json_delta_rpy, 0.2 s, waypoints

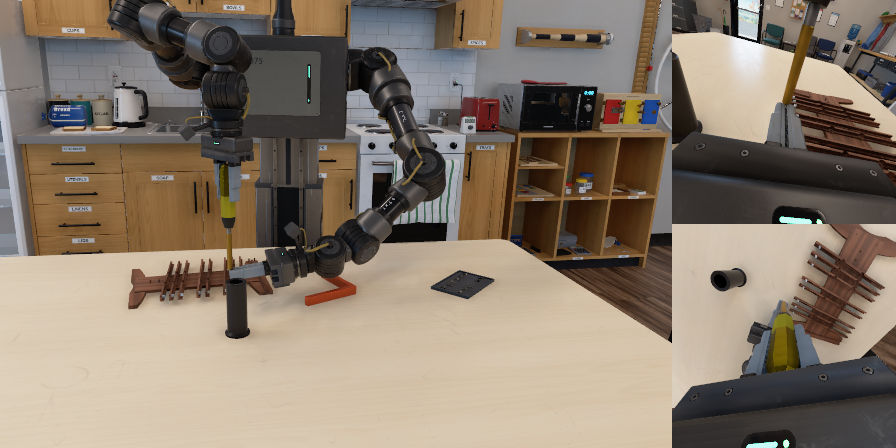R 550 -58 245, 0 0 -100, -63 -78 0, 29. L 549 -49 71, 26 -96 -12, -96 -26 0, 1. Base. Camera 1677 187 503, -96 -2 -27, -3 100 2

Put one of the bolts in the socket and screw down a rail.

{"right": {"position": {"x": -0.2, "y": 0.5, "z": 1.1}, "rotation": {"roll": 0.3, "pitch": -0.1, "yaw": 0.0}, "grip": 0.00}, "left": {"position": {"x": -0.1, "y": -0.9, "z": -0.2}, "grip": 0.15}, "base": {"forward": -0.2, "left": 0.0, "turn_left": 0.0}}
